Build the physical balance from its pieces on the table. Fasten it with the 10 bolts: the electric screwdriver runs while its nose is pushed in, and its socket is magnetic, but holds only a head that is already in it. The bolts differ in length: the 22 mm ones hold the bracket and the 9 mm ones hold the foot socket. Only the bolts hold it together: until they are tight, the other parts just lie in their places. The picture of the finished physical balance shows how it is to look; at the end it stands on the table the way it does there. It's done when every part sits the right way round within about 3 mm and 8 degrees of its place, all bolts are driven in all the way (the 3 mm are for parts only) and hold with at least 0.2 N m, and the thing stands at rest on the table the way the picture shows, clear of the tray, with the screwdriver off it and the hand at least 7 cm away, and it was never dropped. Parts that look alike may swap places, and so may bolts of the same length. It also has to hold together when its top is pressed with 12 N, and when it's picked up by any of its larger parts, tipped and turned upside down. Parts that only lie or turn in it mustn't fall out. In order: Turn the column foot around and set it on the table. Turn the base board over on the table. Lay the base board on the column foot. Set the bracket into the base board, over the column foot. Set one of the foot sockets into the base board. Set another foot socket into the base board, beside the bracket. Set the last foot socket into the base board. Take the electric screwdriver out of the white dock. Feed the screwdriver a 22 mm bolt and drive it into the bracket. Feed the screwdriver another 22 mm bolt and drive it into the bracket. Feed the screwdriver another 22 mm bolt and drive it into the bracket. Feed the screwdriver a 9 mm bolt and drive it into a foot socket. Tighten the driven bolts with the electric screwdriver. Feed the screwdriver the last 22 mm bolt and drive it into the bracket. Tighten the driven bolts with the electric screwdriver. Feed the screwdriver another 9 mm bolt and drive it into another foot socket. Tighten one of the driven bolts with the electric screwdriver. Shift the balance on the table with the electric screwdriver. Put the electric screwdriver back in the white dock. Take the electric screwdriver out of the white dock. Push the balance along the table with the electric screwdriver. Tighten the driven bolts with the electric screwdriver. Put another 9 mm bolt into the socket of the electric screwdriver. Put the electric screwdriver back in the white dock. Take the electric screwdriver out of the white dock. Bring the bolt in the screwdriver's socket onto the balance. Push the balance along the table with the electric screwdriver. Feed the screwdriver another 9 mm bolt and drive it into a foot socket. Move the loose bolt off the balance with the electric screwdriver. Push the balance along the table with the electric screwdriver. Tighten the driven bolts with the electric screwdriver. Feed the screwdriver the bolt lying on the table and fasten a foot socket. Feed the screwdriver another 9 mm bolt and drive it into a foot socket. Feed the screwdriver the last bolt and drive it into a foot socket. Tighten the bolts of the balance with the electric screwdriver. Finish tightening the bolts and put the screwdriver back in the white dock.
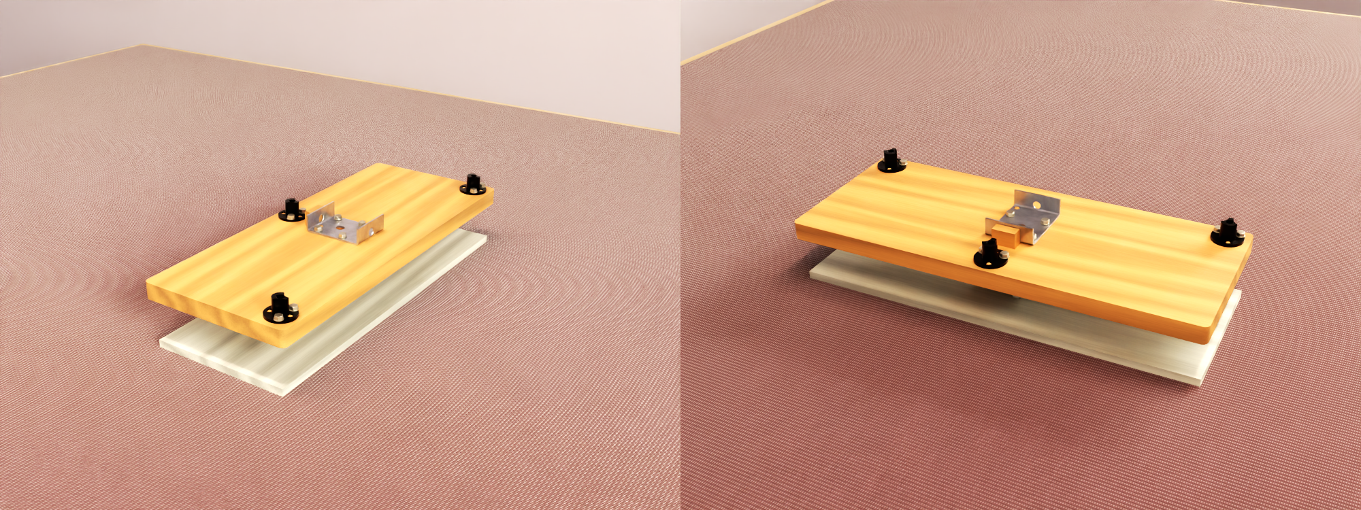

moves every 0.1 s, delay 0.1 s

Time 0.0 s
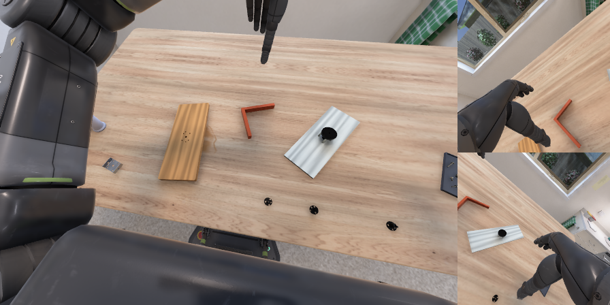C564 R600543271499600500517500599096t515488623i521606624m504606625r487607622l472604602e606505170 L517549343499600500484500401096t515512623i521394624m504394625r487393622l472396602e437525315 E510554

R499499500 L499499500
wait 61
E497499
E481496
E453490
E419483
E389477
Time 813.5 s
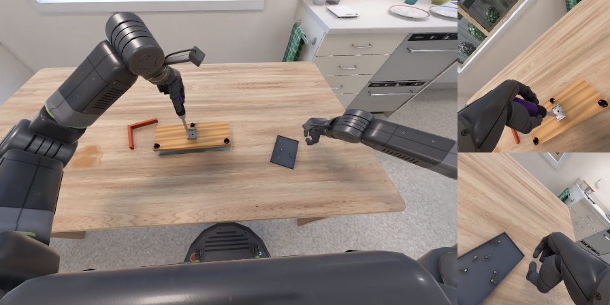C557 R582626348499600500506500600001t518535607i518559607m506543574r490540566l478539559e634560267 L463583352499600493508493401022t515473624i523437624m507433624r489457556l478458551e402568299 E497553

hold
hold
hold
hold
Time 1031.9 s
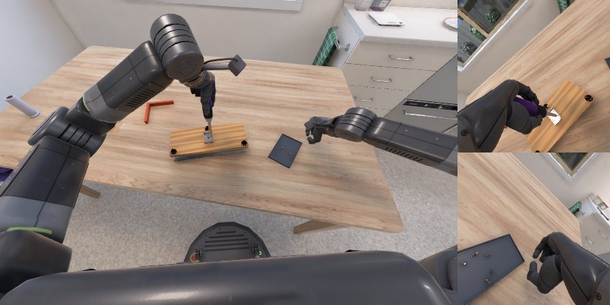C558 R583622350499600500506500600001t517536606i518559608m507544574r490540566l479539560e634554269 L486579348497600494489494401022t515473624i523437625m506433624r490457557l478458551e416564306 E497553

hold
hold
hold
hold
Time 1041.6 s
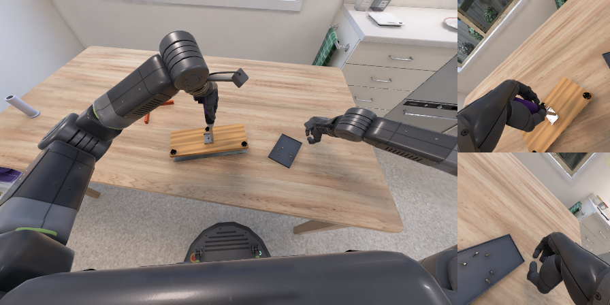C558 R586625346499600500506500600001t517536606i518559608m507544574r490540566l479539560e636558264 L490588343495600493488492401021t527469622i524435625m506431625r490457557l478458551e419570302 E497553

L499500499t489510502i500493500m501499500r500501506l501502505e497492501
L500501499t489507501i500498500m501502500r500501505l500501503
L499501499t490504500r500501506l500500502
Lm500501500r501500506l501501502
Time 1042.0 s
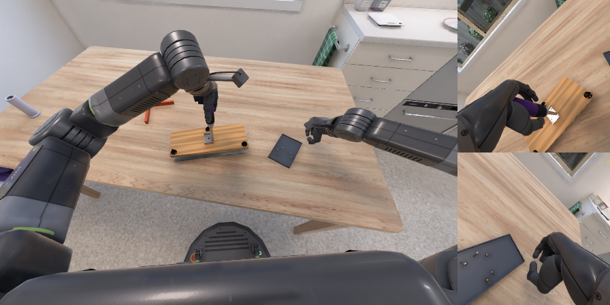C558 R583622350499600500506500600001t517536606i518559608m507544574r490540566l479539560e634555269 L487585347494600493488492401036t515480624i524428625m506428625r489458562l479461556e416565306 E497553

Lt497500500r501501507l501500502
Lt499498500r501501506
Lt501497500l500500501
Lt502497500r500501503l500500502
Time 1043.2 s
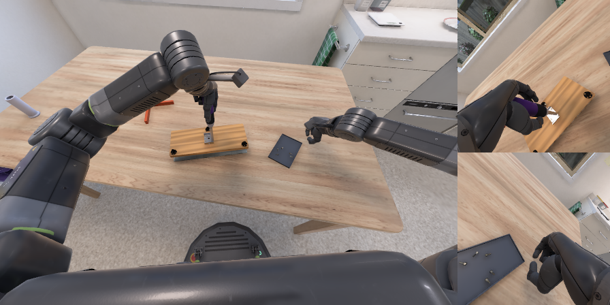C558 R586625346499600500506500600001t517536606i518559608m507544574r490540566l479539560e636558265 L490588343494600493488492401032t515477624i523430625m506430625r490459568l479461560e418568302 E497553

Li500504500m500500499
Li500504500m500499500
Li500504500
Lt500491498i500503499m500505499r500500498l500500499
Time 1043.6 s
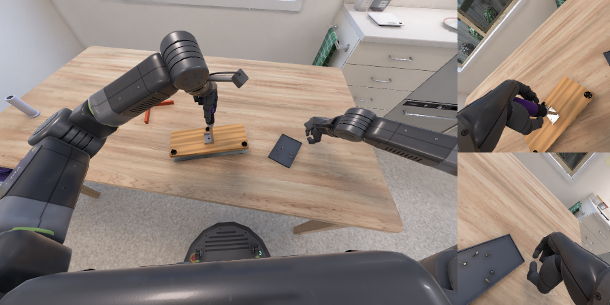C558 R583622350499600500506500600001t517536606i518559608m507544574r490540566l479539560e634555269 L487585347494600493488492401029t515477624i524434625m506431625r490459567l479461560e416565306 E497553

Lt501481496i499507498m499510497r500500497l500500498
Lt502475492i498511496m499513495l501500497
Lt502478493i498512496r500500497
Lr500500497l501499497
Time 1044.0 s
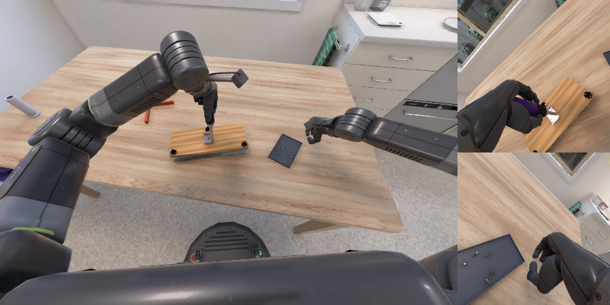C558 R586625346499600500506500600001t517536606i518559608m507544574r490540566l479539560e636558264 L490588343494600493488492401022t516472624i524436625m506433625r490460565l479461557e418568302 E497553

Lt501479493r500500497
Lr500500497l500500498e511521499
L498500498500500499500r500500497l500500498
L495501498500500497500l500500498e497511496
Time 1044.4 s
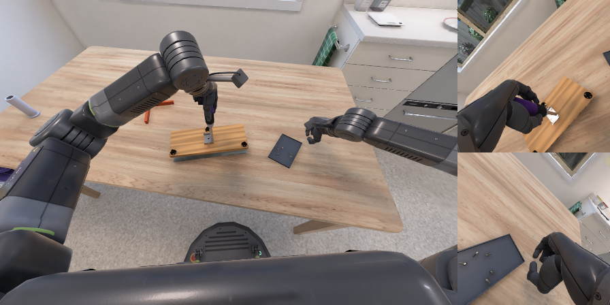C558 R586625346499600500506500600001t517536606i518559608m507544574r490540566l479539560e636558265 L490588343494600493487492401022t516472624i524436625m506433625r490459563l479460555e419571302 E497553

L491499497501500495500r500500497l500499498e483498493
L486500496501500492500t500479493l500499498e475499489
L484500496501500490500r500500497
L483500496501500489500l500499498
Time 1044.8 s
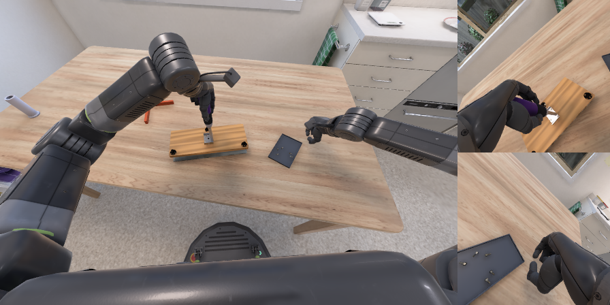C558 R586625346499600500506500600001t517536606i518559608m507544574r490540566l479539560e636558264 L486588342503600494487495401022t516472624i524436625m505433625r490459561l479460552e412574298 E497553

L484501497501500489500r500500497
L484502497501500489500l500499499
L483503497501500490500t499480493r500499497
L483504497501500490500
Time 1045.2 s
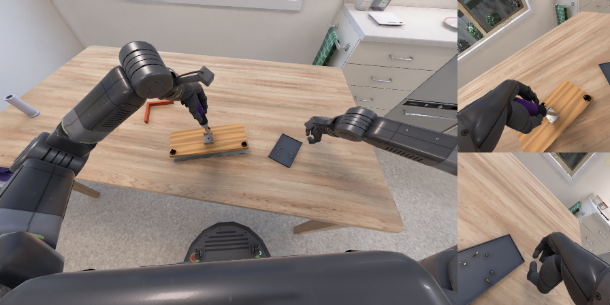C558 R583622350499600500506500600001t517536606i518559608m507544574r490540566l479539560e634554269 L479585345518598496487499401022t516472624i524436625m505433625r490459559l478459551e400575293 E497553

L484504497501500490500r500499497
L485504497501500490500
L487503497501500492500i498510497
L490499498501500495500t498480493r500499498
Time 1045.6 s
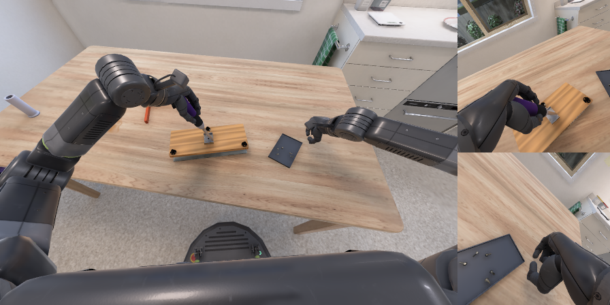C558 R584622350499600500506500600001t517536606i518559608m507544574r490540566l479539560e635554269 L473587344532595498487503401022t516472624i524436625m505433625r489458558l478458551e393579284 E497553

L494493499500500498500
L496487499
L498483500t499479493
L499483500
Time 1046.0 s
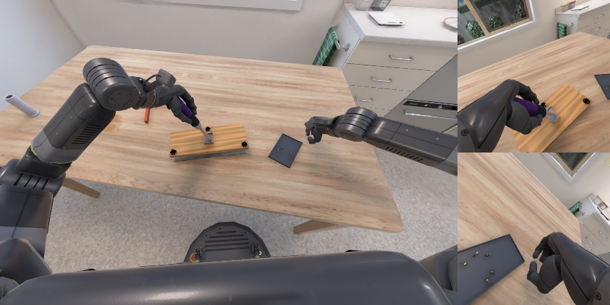C558 R584622350499600500506500600001t517536606i518559608m507544574r490540566l479539560e635554269 L472585344535594498487503401022t515472624i523437625m505434625r489457557l478458551e392579283 E497553

L499485499m501511496
hold
L499496499
hold
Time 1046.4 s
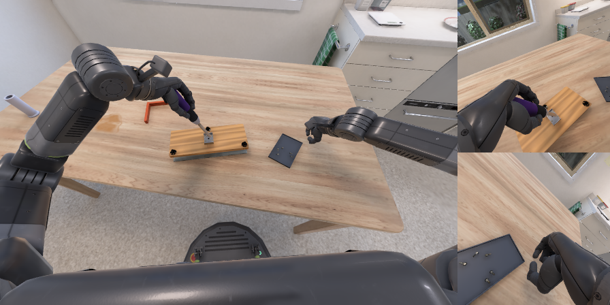C558 R584622350499600500506500600001t517536606i518559608m507544574r490540566l479539560e635554269 L471580344535594498487503401022t515472624i523437625m506433625r489457557l478458551e392576285 E497553

hold
hold
hold
L502497501500499502500
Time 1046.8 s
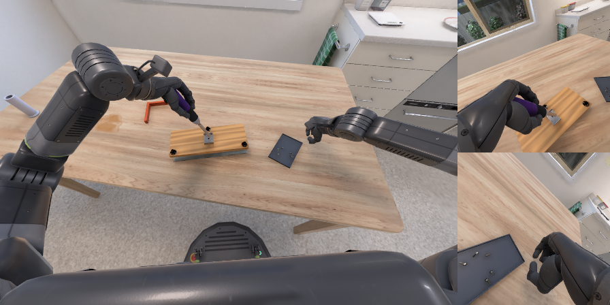C558 R584622350499600500506500600001t517536606i518559608m507544574r490540566l479539560e635554269 L471580344535594498487503401022t515472624i523437625m507433625r489457557l478458551e392576285 E497553

L506496504500499505500
L513495511499499510500
L520494518499498516500
L526494524499497521500
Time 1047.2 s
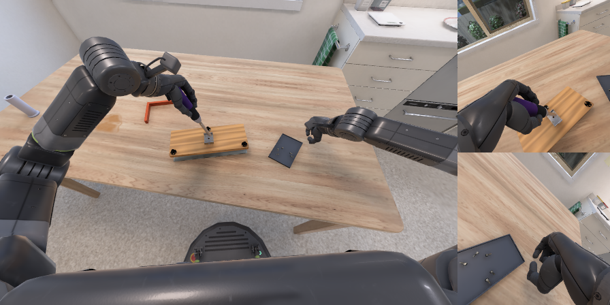C558 R584622350499600500506500600001t517536606i518559608m507544574r490540566l479539560e635554269 L474580347529596498488502401022t515472624i523437625m507433625r489457557l478458551e397574290 E497553

L529494527499496524500
L527497524499497522500
L522500518499498518500
L512503510500498511500
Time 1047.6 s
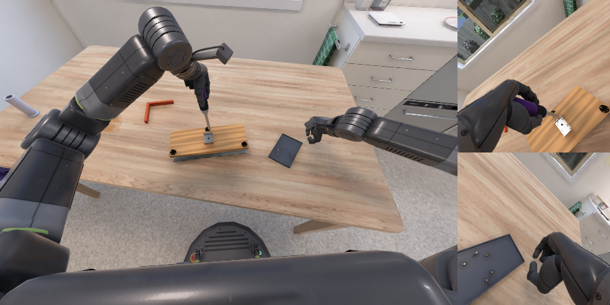C558 R584622350499600500506500600001t517536606i518559608m507544574r490540566l479539560e634554268 L483578357499600496492496400022t515472624i523437625m507433625r489457557l478458551e416563306 E497553

L505503504500499505500
L500502501
hold
hold
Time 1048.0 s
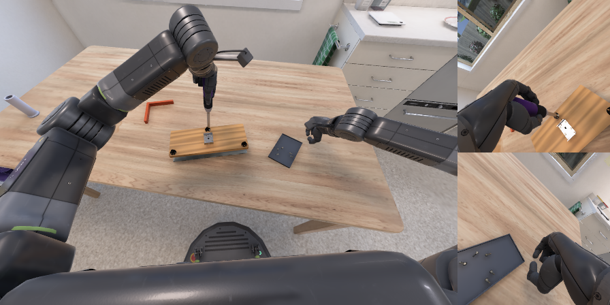C558 R585625346499600500506500600001t517536606i518559608m507544574r490540566l479539560e636558264 L489583356489599495494494400022t515472624i523437625m507433625r489457557l478458551e424564305 E497553

L500498499
hold
hold
hold
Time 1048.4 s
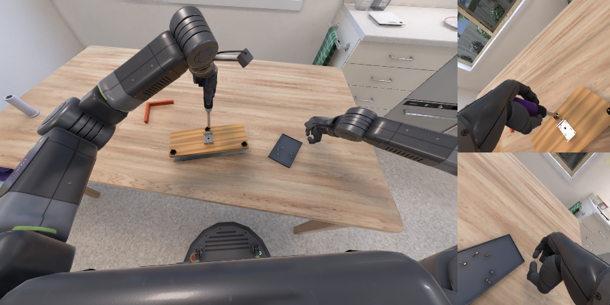C558 R583622350499600500506500600001t517536606i518559608m507544574r490540566l479539560e634554268 L487580360489599495494494400022t515472624i523437625m507433625r489457557l478458551e422561309 E497553

hold
hold
hold
hold
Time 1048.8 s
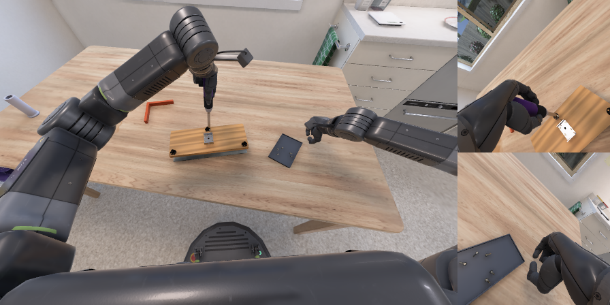C558 R583622350499600500506500600001t517536606i518559608m507544574r490540566l479539560e634554268 L487580360489599495494494400022t515472624i523437625m507433625r489457557l478458551e422561309 E497553

hold
Li499509497
hold
hold
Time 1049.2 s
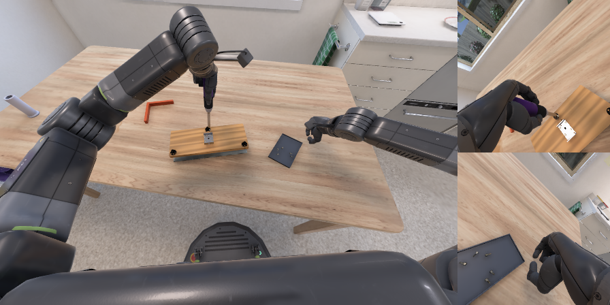C558 R583622350499600500506500600001t517536606i518559608m507544574r490540566l479539560e634554268 L486580360489599495494494400022t515472624i523437625m507433625r489457557l478458551e422561309 E497553

hold
hold
hold
hold
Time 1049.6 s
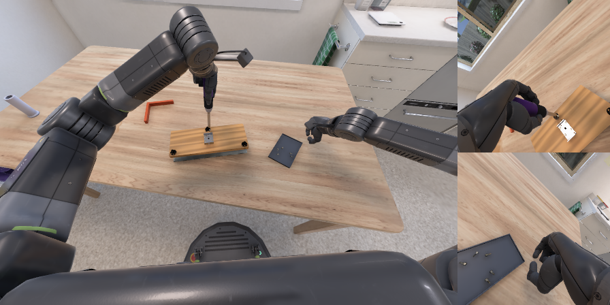C558 R583622350499600500506500600001t517536606i518559608m507544574r490540566l479539560e634554268 L486580360489599495494494400022t515472624i524437625m507433625r489457557l478458551e422561309 E497553

hold
hold
hold
hold
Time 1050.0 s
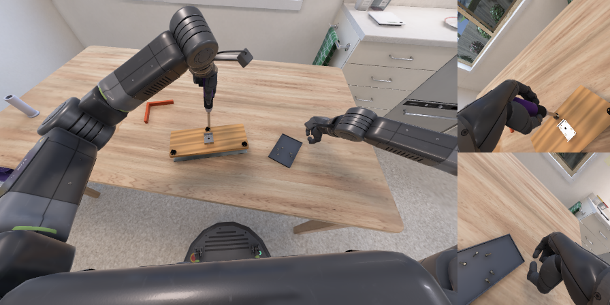C558 R583622350499600500506500600001t517536606i518559608m507544574r490540566l479539560e634554268 L486580360489599495494494400022t515472624i524437625m507433625r489457557l478458551e422561309 E497553

hold
hold
hold
hold
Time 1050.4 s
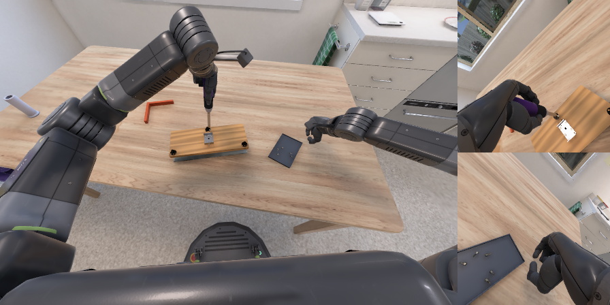C558 R583622350499600500506500600001t517536606i518559608m507544574r490540566l479539560e634554268 L486580360489599495494494400022t515472624i524437625m507433625r489457557l478458551e422561309 E497553

hold
hold
hold
hold
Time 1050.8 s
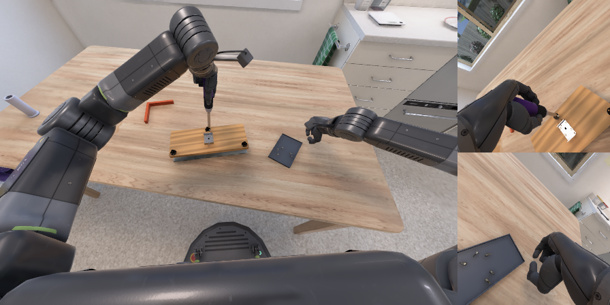C558 R583622350499600500506500600001t517536606i518559608m507544574r490540566l479539560e634554268 L486580360489599495494494400022t515472624i524437625m507433625r489457557l478458551e422561309 E497553

Lt500479493
hold
hold
hold
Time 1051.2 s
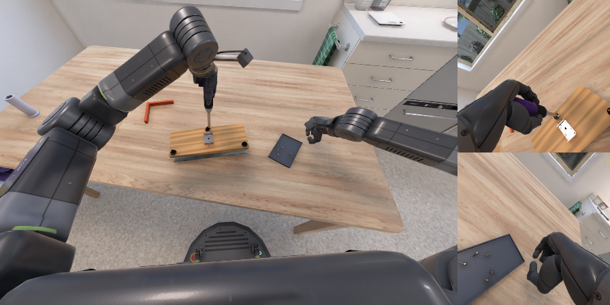C558 R583622350499600500506500600001t517536606i518559608m507544574r490540566l479539560e634554268 L486580360489599495494494400022t515472624i524437625m507433625r489457557l478458551e422561309 E497553

hold
hold
hold
hold
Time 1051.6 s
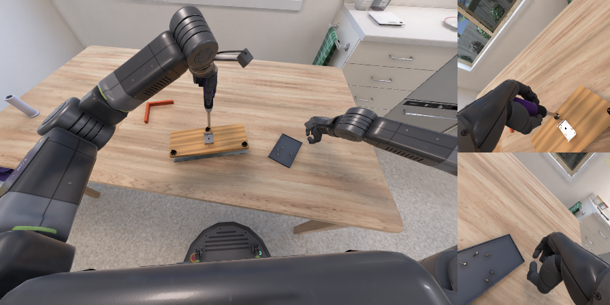C558 R583622350499600500506500600001t517536606i518559608m507544574r490540566l479539560e634554268 L486580360489599495494494400022t515472624i524437625m507433625r489457557l478458551e422561309 E497553

hold
hold
hold
hold
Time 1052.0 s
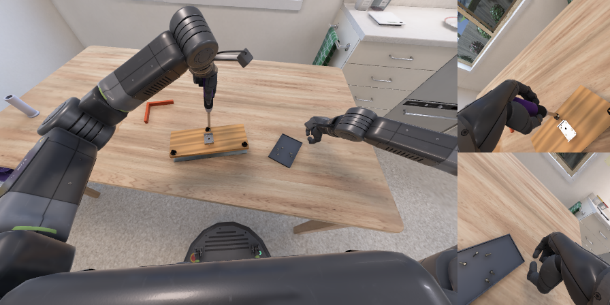C558 R583622350499600500506500600001t517536606i518559608m507544574r490540566l479539560e634554268 L486580360489599495494494400022t515472624i524437625m507433625r489457557l478458551e422561309 E497553

hold
hold
hold
hold
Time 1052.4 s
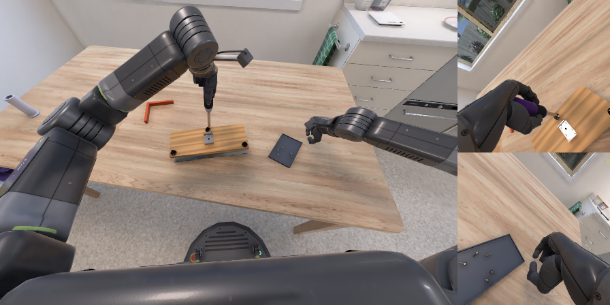C558 R583622350499600500506500600001t517536606i518559608m507544574r490540566l479539560e634554268 L486580360489599495494494400022t515472624i524437625m507433625r489457557l478458551e422561309 E497553

hold
hold
hold
hold
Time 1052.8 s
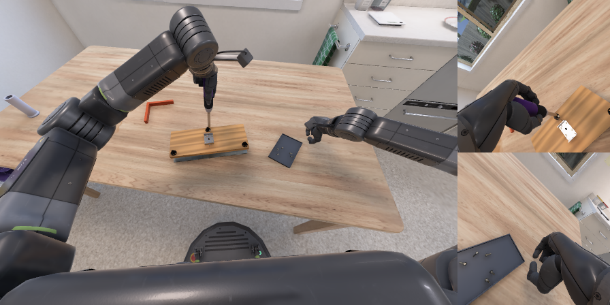C558 R583622350499600500506500600001t517536606i518559608m507544574r490540566l479539560e634554268 L486580360489599495494494400022t515472624i524437625m507433625r489457557l478458551e422561309 E497553

hold
hold
hold
hold
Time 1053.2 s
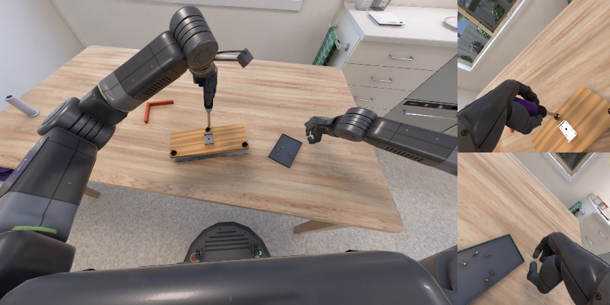C558 R583622350499600500506500600001t517536606i518559608m507544574r490540566l479539560e634554268 L486580360489599495494494400022t515472624i524437625m507433625r489457557l478458551e422561309 E497553

hold
hold
hold
L500498497
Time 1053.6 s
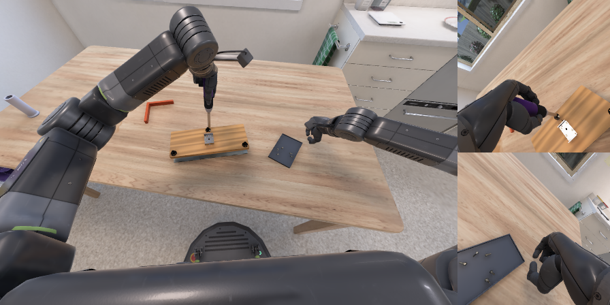C558 R583622350499600500506500600001t517536606i518559608m507544574r490540566l479539560e634554268 L486580360489599495494494400022t515472624i524437625m507433625r489457557l478458551e422561309 E497553

L501498495e500497500
L502498493
L501498493
hold
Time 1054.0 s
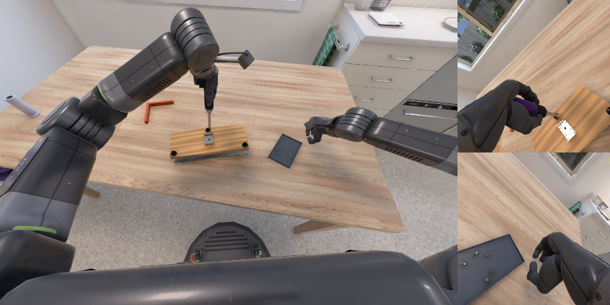C558 R583622350499600500506500600001t517536606i518559608m507544574r490540566l479539560e634554268 L487580359489599495494495400022t515472624i524437625m507433625r489457557l478458551e422560309 E497553

L500499497
hold
hold
hold
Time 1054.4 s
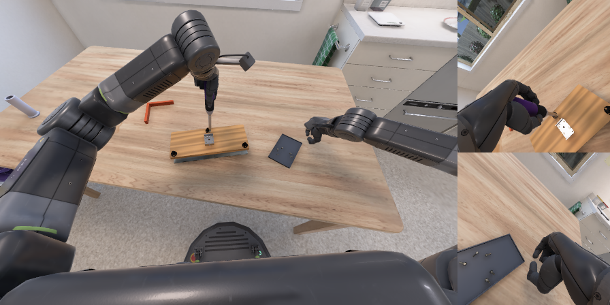C558 R583622350499600500506500600001t517536606i518559608m507544574r490540566l479539560e634554269 L488581358489599495494494400022t515472624i524437625m507433625r489457557l478458551e422561309 E497553

hold
hold
hold
hold
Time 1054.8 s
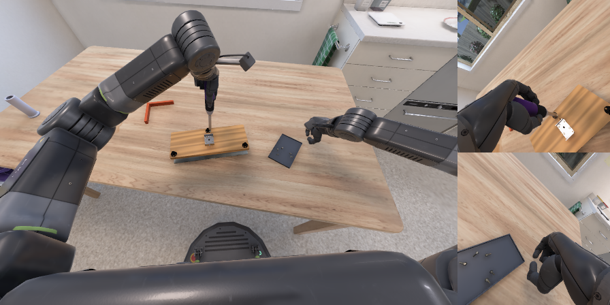C558 R583622350499600500506500600001t517536606i518559608m507544574r490540566l479539560e634554269 L488581358489599495494494400022t515472624i524437625m507433625r489457557l478458551e422561309 E497553

hold
hold
hold
hold
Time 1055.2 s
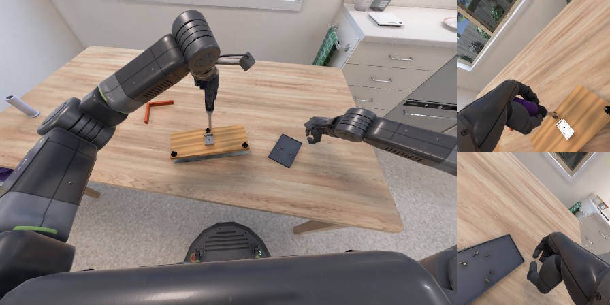C558 R583622350499600500506500600001t517536606i518559608m507544574r490540566l479539560e634554269 L488581358489599495494494400022t515472624i524437625m507433625r489457557l478458551e422561309 E497553

hold
hold
hold
hold
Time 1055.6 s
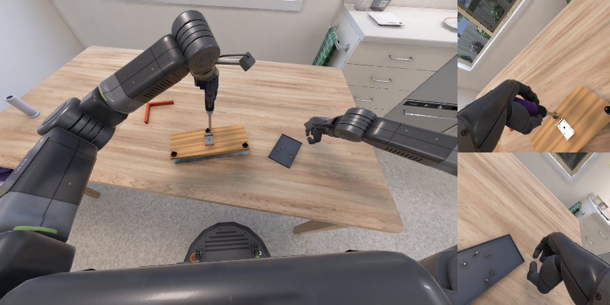C558 R583622350499600500506500600001t517536606i518559608m507544574r490540566l479539560e634554269 L488581358489599495494494400022t515472624i524437625m507433625r489457557l478458551e422561309 E497553

L499499499
L499501499
L499503499
L499505499
